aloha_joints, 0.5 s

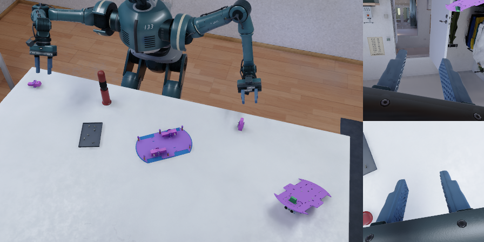R joints 104 74 -80 114 86 -83 33, 479 -331 230, 52 7 -85, 14 -99 0, 46. L joints -1 128 -80 114 -75 -77 -1, 303 612 149, 98 19 -5, -18 96 21, 46. Torso joints 256. Base. Camera 1577 675 1378, -64 -20 -74, -30 96 0
[-0.025, 2.228, -1.397, 1.994, -1.308, -1.347, -0.011, 0.42, 1.822, 1.291, -1.397, 1.985, 1.505, -1.452, 0.571, 0.41, 0.256, 0.000, 0.000, 0.000]

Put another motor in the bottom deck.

[0.057, 2.207, -1.524, 1.923, -1.603, -1.248, 0.260, 0.42, 1.820, 1.293, -1.398, 1.987, 1.503, -1.449, 0.572, 0.41, 0.257, 0.000, 0.000, 0.000]
